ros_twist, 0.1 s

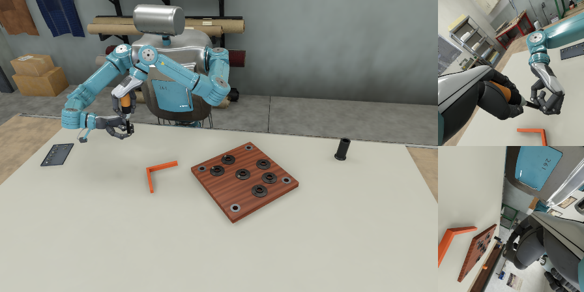R 578 -34 924, 33 87 -37, -94 35 0, 0, tips 18 40 106, 19 54 107, 7 45 64. L 581 -25 1034, 7 -9 -99, -81 57 -11, 21, tips 15 -22 125, 25 -59 126, 6 -57 126. Base. Camera 1351 481 1550, -76 -16 -63, -18 98 -3

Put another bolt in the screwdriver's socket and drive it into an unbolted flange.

right_twist: {linear: {x: 0.000, y: 0.000, z: 0.000}, angular: {x: 0.00, y: 0.00, z: 0.00}}
right_gripper: {position: 0.000}
right_thumb: {thumb_x: 0.000, thumb_y: 0.000, thumb_z: 0.000}
right_index: {index_x: 0.000, index_y: 0.000, index_z: 0.000}
right_middle: {middle_x: 0.000, middle_y: 0.000, middle_z: 0.000}
left_twist: {linear: {x: 0.000, y: 0.000, z: 0.000}, angular: {x: 0.00, y: 0.00, z: 0.00}}
left_gripper: {position: 0.006}
left_thumb: {thumb_x: 0.000, thumb_y: 0.000, thumb_z: 0.000}
left_index: {index_x: 0.000, index_y: 0.000, index_z: 0.000}
left_middle: {middle_x: 0.000, middle_y: 0.000, middle_z: 0.000}
cmd_vel: {linear: {x: 0.000, y: 0.000}, angular: {z: 0.00}}
